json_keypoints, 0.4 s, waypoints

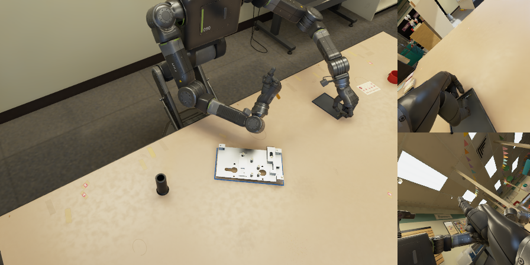R 385 34 262, -87 32 38, 49 64 59, 0, tips 67 94 79, 22 33 69, 5 28 64, -11 25 60, -27 39 73. L 597 350 10, 0 0 -100, -100 -4 0, 5, tips 18 -32 107, 18 -62 108, 6 -43 74, -10 -40 66, -21 -39 60. Base. Camera 1072 -720 1057, -54 35 -77, 54 84 0
{"right": {"points": [489.1, -5.0, 216.9, 380.0, 27.3, 256.3, 389.9, 40.2, 268.0], "thumb": [66.8, 94.1, 79.5], "index": [21.8, 33.1, 68.6], "middle": [4.8, 28.4, 63.8], "ring": [-11.2, 25.4, 59.9], "little": [-27.4, 38.9, 73.4]}, "left": {"points": [597.0, 350.7, 129.9, 584.3, 349.9, 9.9, 609.3, 351.0, 9.8], "thumb": [17.7, -32.5, 106.5], "index": [17.8, -61.6, 108.4], "middle": [6.2, -43.3, 74.0], "ring": [-9.9, -39.9, 65.9], "little": [-21.1, -38.9, 59.6]}, "base": [0.0, 0.0, 0.000]}

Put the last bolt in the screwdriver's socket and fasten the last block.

{"right": {"points": [476.3, 6.1, 215.2, 366.7, 37.5, 254.2, 376.5, 50.4, 266.0], "thumb": [64.3, 95.6, 80.0], "index": [22.0, 33.6, 64.0], "middle": [4.9, 31.9, 57.8], "ring": [-11.6, 28.3, 54.3], "little": [-27.6, 39.3, 71.0]}, "left": {"points": [597.2, 350.4, 130.1, 584.6, 349.6, 10.1, 609.6, 350.7, 10.1], "thumb": [17.9, -31.7, 106.3], "index": [17.7, -61.5, 108.4], "middle": [5.8, -43.4, 73.5], "ring": [-9.9, -39.9, 65.8], "little": [-20.9, -38.8, 59.6]}}
